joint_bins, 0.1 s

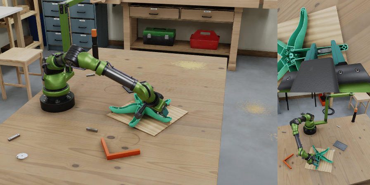R joints 46 62 46 75 -14 63 -101, 538 -36 53, 20 65 -74, 90 -42 -12, 39. Camera 788 -1380 809, -23 87 -44, 97 25 -1

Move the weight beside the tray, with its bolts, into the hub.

128 128 128 128 128 128 128 94
